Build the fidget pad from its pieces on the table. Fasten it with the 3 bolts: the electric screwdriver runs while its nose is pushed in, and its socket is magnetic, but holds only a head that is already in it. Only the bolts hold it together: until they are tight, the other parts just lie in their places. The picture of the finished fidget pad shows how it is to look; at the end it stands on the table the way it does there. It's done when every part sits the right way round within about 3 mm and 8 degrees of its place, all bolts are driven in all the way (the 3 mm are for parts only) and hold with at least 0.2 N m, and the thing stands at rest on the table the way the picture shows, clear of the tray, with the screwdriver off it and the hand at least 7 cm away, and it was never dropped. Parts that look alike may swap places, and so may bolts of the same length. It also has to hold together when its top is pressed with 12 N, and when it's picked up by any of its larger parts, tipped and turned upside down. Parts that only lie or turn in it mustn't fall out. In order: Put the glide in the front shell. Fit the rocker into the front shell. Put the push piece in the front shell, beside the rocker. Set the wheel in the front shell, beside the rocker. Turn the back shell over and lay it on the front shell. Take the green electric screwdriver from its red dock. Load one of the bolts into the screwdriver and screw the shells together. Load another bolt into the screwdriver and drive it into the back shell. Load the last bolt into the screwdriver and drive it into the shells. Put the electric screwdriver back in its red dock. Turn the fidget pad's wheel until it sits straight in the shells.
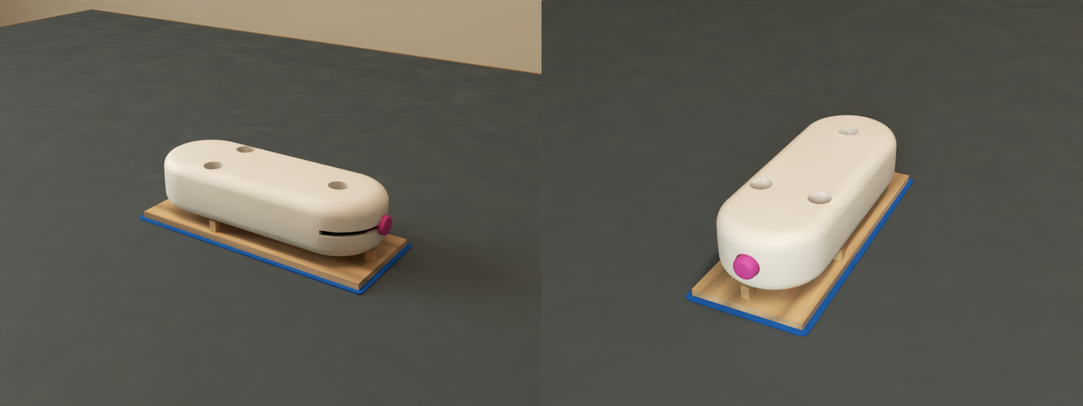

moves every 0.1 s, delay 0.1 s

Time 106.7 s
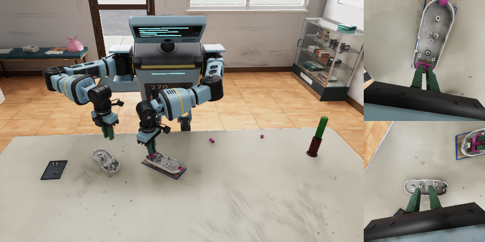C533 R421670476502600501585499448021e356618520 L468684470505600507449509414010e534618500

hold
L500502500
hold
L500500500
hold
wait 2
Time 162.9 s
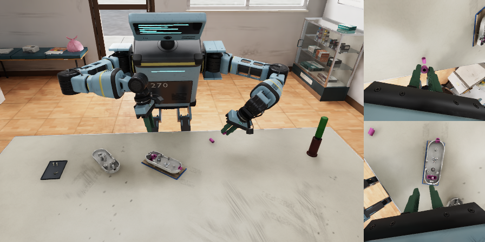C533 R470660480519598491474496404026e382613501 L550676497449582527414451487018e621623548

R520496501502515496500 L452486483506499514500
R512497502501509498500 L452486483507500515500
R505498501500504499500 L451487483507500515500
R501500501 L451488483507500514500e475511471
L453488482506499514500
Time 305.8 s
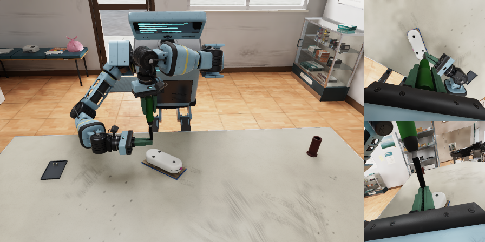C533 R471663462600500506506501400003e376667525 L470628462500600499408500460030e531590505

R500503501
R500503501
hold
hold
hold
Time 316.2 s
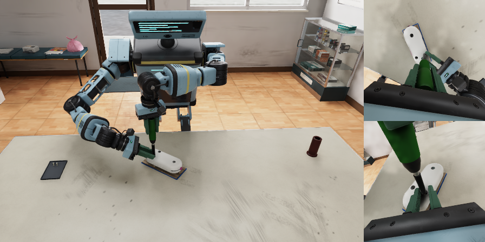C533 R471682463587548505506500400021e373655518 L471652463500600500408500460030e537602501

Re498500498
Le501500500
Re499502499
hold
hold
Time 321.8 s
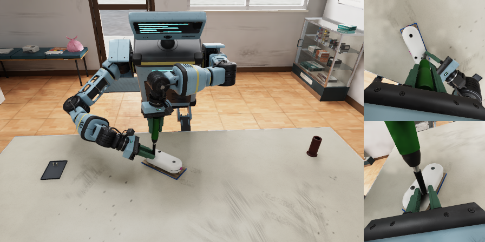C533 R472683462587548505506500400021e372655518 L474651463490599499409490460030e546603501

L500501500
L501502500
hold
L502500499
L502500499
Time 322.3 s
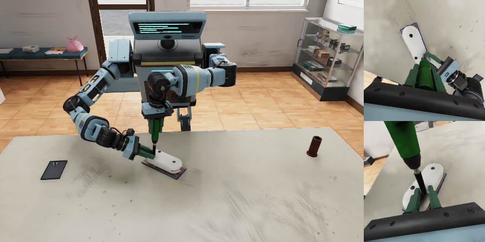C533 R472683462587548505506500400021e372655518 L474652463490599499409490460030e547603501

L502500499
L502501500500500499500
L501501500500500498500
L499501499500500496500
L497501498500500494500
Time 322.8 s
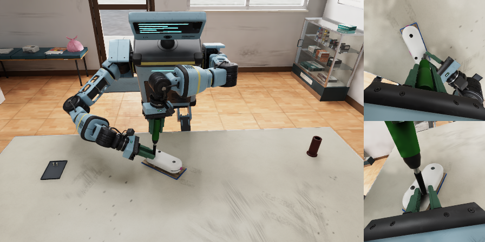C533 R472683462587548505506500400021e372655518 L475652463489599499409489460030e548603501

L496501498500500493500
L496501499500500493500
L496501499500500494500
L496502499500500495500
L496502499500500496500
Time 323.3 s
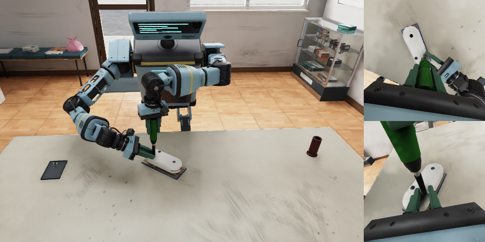C533 R472683462587548505506500400021e373655518 L472652463497600499408497460030e540602501

L497503499
hold
hold
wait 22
L500504499
L500506499
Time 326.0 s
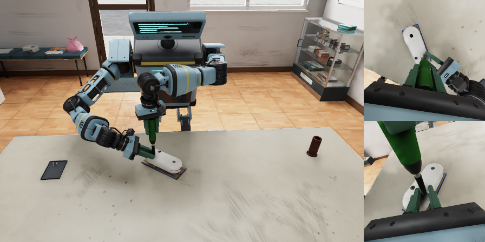C533 R472683462587548505506500400021e372655518 L471652463501600499408500460030e537602501

L500507499
L500507499
hold
L500505499
hold
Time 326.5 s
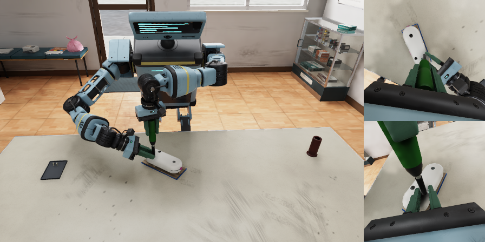C533 R472683462587548505506500400021e372655518 L471654463500600499408500460030e537603501

L500505499
L500504499
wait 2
L499503500
L499504500
L500505499
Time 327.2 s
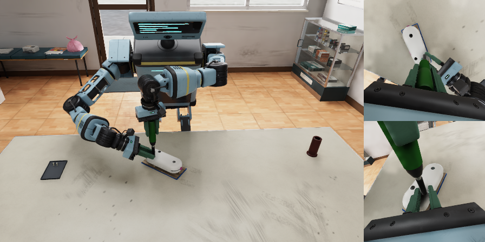C533 R472683462587548505506500400021e372655518 L471654463500600499408500460030e537603501

L500505499
L500505499
L500505500
hold
hold
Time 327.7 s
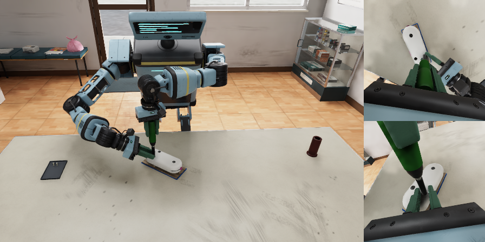C533 R471683463587548505506500400021e372655518 L471655463500600499408500460030e538603501

L500505500
L500506500
hold
hold
L500505499
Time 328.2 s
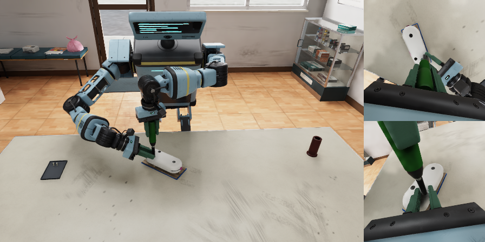C533 R471682463587548505506500400021e372655518 L471655463500600499408500460030e538603501

hold
hold
L500505500
hold
L501505499
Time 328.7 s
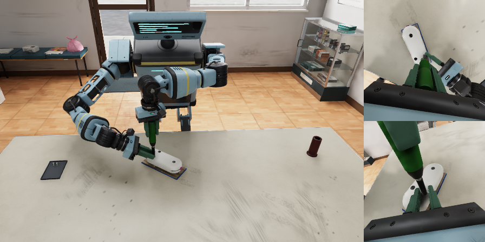C533 R471682462587548505506500400021e372655518 L471655463500600499408500460030e537604501

hold
hold
hold
L500505499
L501506499
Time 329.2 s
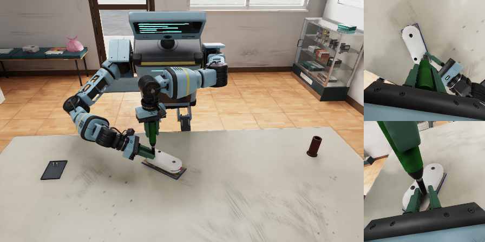C533 R471682462587549505506500400020e372655518 L471656463500600499408500460030e538604501

hold
L500506500
hold
L500506500
L500506500
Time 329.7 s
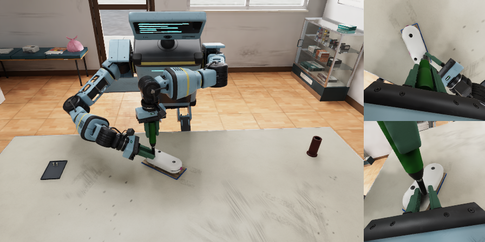C533 R471682462587549505506500400020e372655518 L471656463500600499408500460030e538604501

hold
L500506500
hold
hold
hold
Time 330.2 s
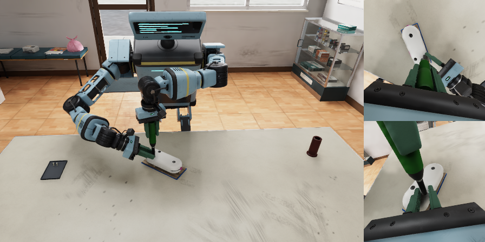C533 R471682462587548505506500400021e372655518 L471656463500600499409500459030e538604501

hold
hold
hold
hold
hold
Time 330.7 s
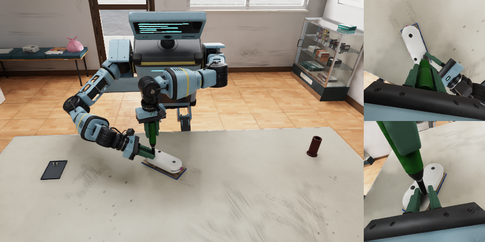C533 R471683463587548505506500400021e372655518 L471656463500600498408500460030e538604501

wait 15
L500505500
L500504500
L500502500
L500500500
L500498500
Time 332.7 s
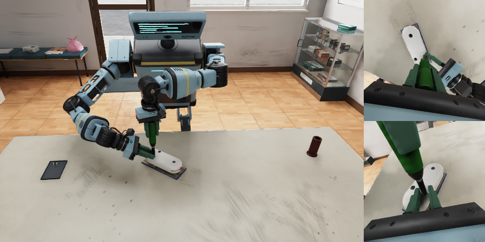C533 R471683462587548505506500400021e372655518 L471656463500600498408500460030e538604501

L501497499
L501495499e499494501
L501492499
L501490499
L501488499
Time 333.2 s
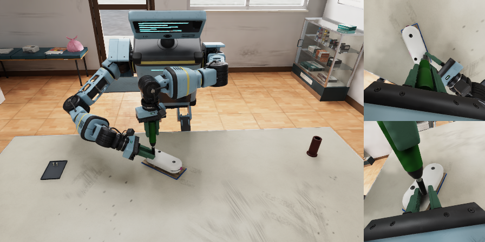C533 R471683462587548506506500400021e373654518 L471655463500600499408500460030e538603501

L500485499
L500484499
L500489500
L500494500
L500496499
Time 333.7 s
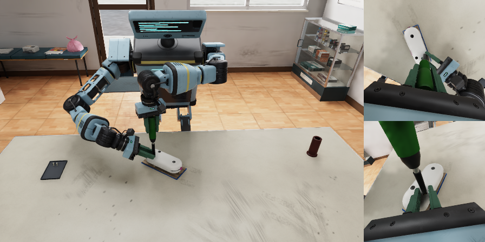C533 R472683462587548505506500400021e373654518 L471650463501600499408500460030e537600502

L500498499
hold
hold
hold
hold
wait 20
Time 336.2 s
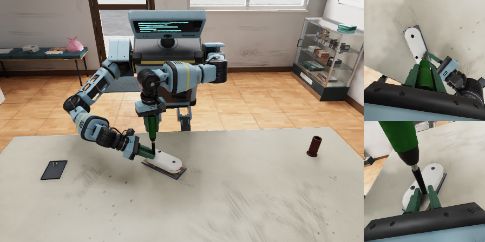C533 R471683462587548505506500400021e373654518 L471649463501600499408500460030e537600502

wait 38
R499509501 L500498500
R499507501 L500494500
R498503501 L499487500
R494496501 L499478500
R489489500 L499472501
R484482499500500501500 L499469500
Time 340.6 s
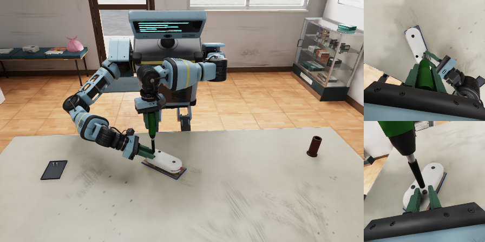C533 R470682463587550506506501400021e372654518 L471644463501600499408500460030e536597502

R479482499503502502507 L500471500
R476487498508505503500 L500479500
R476493499513509505500 L500488500
R475499501518512507500 L500495500
R474502502521514508500
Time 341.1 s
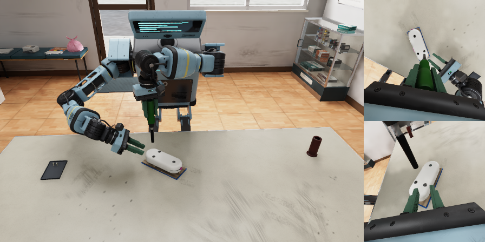C533 R458675462584554505496515401028e364646521 L471631463501600499408500460030e534592504

R474503501521515509500
R474504501521516509500
R474503500521517509500
R474504501521517509500
R473504500519518509500
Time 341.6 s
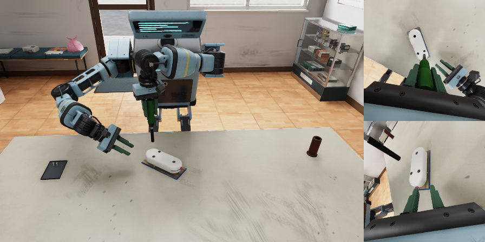C533 R445676463577564505467545417028e359640524 L471631463501600499408500460030e534592504

R473506500519519509500
R474504500519519508500
R474505500518520508500
R474504501517520509500
R474505502517520509500e493488505
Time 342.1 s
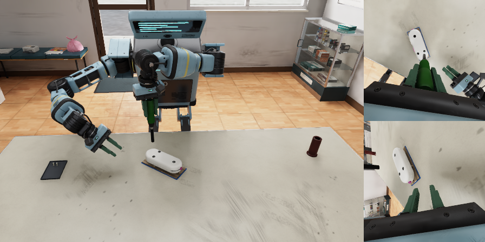C533 R431679463567574504436561454028e354635527 L471631463501600499408500460030e534592504

R475505501517521509500
R475505500516522508500
R475505500515522508500
R475505499514522509500
R475505499514523509500
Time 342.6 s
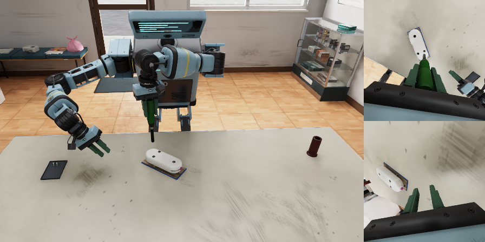C533 R417682463557582503418557503028e351630530 L471631463501600499408500460030e534592504

R474505500514523508500
R474504500513524508500
R474503501512524508500
R474504501511524508500
R475504501511524509500
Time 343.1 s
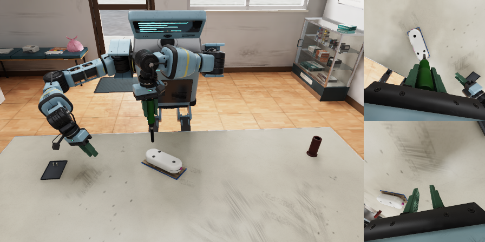C533 R403684463545589503422537551028e349628533 L471631463501600499408500460030e534592504

R476504500510525508500
R475503499509526508500
R473504500509525508500
R473503501508525508500
R474502502507526508500e496493505
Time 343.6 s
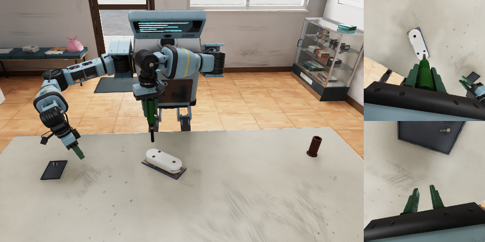C533 R389686463532595502451515586028e347626535 L471631463501600499408500460030e534592504

R474502502506527508500 Le501497501
R475503501506526508500
R474503500505526508500
R473504501505527508500
R472503500504527508500
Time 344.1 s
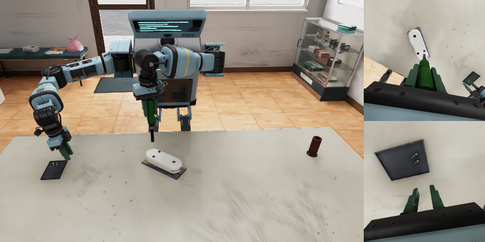C533 R375687464518598501497500600028e345623538 L471631463501600499408500460030e534591504

R473503499503527507500
R475504499502526507500
R476504500501525507500
R479503501500522507500
R484501501500516505500
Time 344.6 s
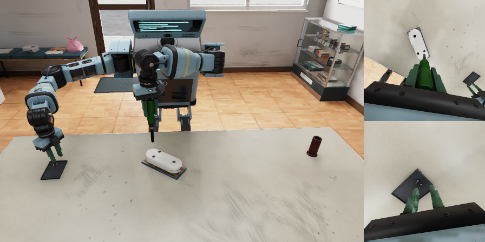C533 R361689464505600500545497589028e345623539 L471631463501600499408500460030e534591504

R491500500500509503500
R496499500500504501500
R499499500
hold
hold
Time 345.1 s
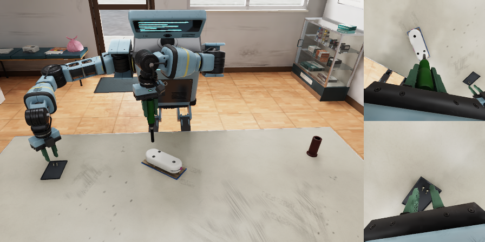C533 R357689464500600500559500580028e344623540 L471631463501600499408500460030e534591504

hold
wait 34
R500501500500502500487
R500502500500505500500
R500504499500509500500
R500507499500513500500
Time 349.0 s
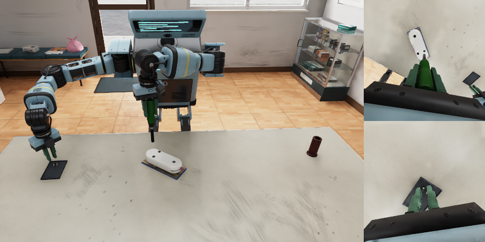C533 R357690464500600500563500578015e344623540 L471631463501600499408500460030e534591504

R500509499500513501500
R500509500500511501500
R500508500500508500500
R499506500
R499503500
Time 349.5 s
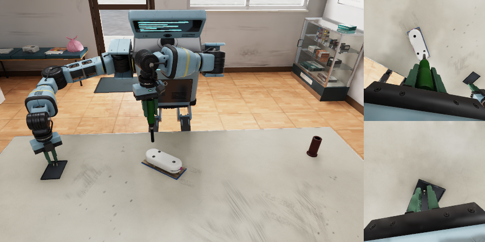C533 R356694464500600500577500564015e345624539 L471631463501600499408500460030e534591504

hold
hold
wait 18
R500502500
R500503499
R500503499
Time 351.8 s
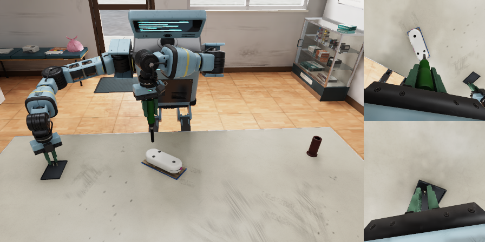C533 R356695464500600500577500564015e345625539 L471631463501600499408500460030e534591504

R500503500
R500504500
R500504500
R500500500
hold
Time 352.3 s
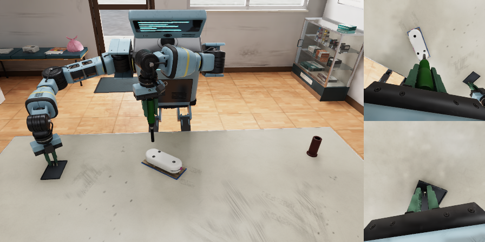C533 R356696464500600500577500564015e345625538 L471631463501600499408500460030e534591504

hold
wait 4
R500500500500500500496
hold
R500500500500500500497
hold
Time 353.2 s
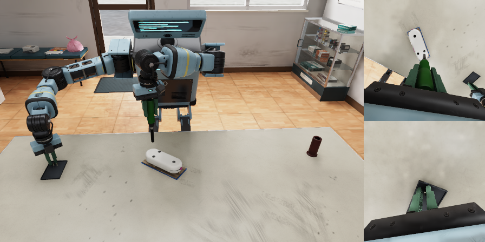C533 R356696464500600500577500564009e345625538 L471631463501600499408500460030e534591504

R500500500500500500497
hold
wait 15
R500500499
R499500497
R499500494
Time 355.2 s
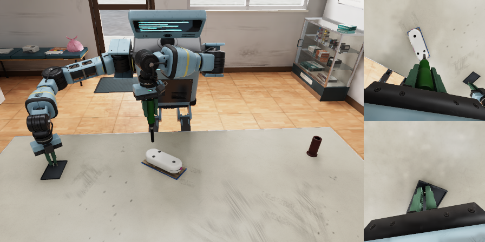C533 R356696463500600500577500564008e345625538 L471631463501600499408500460030e534591504

R500499491
R500500490
R501501492
R501501496500500500505
hold
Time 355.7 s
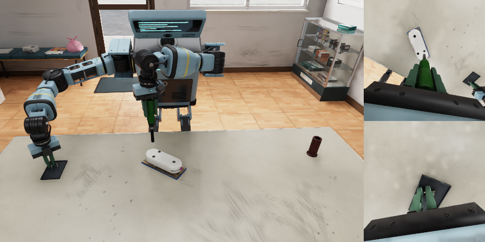C533 R356696459500600500577500564009e347626535 L471631463501600499408500460030e534591504

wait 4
R500500499
R500498499
R500497498499503500500
R501496497499507500500
R503496495500511500500
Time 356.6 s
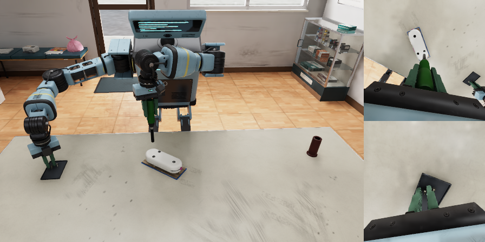C533 R356696459500600500578500562013e348626534 L471631463501600499408500460030e534591504

R504498492500514500500
R504500491500514500500
R504500493500511500500
R502500496500507500500
R501500498
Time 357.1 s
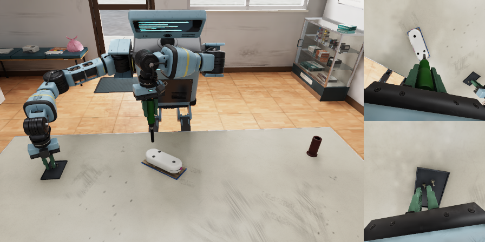C533 R358695455500600500590500544013e350627531 L471631463501600499408500460030e534591504

hold
hold
hold
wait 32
R500500501500501500500
R500502502500503500500
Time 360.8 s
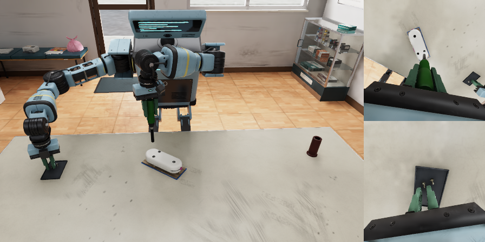C533 R358695455500600500591500541013e350627530 L471631463501600499408500460030e534591504

R499504502500503500500
R500504501500502500500
R500504500
R500504500
R500504500
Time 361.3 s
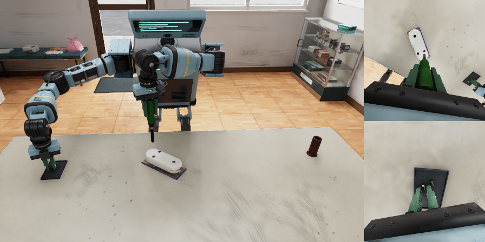C533 R358697455500600500592500538013e350627531 L471631463501600499408500460030e534591504

hold
R500500500
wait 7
R500500500500500500487
hold
hold
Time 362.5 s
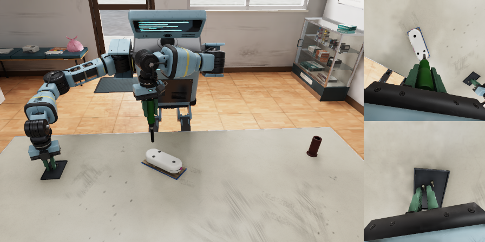C533 R358697455500600500592500538005e350627531 L471631463501600499408500460030e534591504

hold
hold
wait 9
L501499500
R501496500 L505499498
R501492500 L512498495
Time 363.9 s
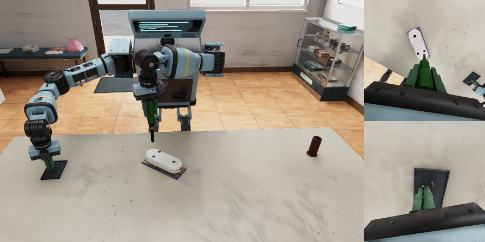C533 R358697455500600500592500538003e350627531 L471631463501600499408500460030e534591504

R504488500500497499500 L523497492
R509486500500492497500 L532497488
R516487500500485495500 L536496486
R521491500499480493500 L534496487
R524495500498476491500 L528496490
